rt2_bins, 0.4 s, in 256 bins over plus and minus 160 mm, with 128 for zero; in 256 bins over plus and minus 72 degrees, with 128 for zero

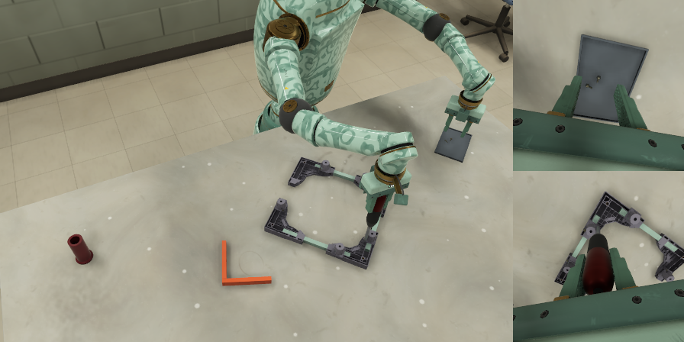R 594 -485 186, -1 0 -100, -51 -86 0, 32. L 622 83 47, 0 0 -100, 99 13 0, 46. Base. Camera 774 -1204 1086, -41 51 -75, 78 63 0

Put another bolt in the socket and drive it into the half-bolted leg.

0 128 129 126 128 128 128 255 128 128 128 128 128 128 148 128 128 128
